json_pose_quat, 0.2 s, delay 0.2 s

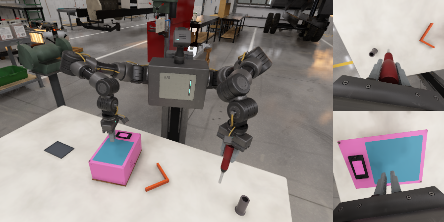R 442 -311 196, 0 0 -100, 100 1 0, 12. L 626 219 322, 0 -1 -100, -71 -71 0, 35. Base. Camera 1168 5 838, -85 -5 -53, -9 100 4
{"right": {"position": [0.442, -0.311, 0.196], "rotation": [0.000, 0.705, 0.709, 0.003], "gripper": 0.012}, "left": {"position": [0.626, 0.219, 0.322], "rotation": [0.004, 0.923, -0.384, 0.003], "gripper": 0.035}, "base": [0.000, 0.000, 0.000]}

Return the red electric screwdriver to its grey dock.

{"left": {"position": [0.639, 0.310, 0.296], "rotation": [0.002, 0.924, -0.384, 0.003], "gripper": 0.022}, "base": [0.000, 0.000, -0.001]}
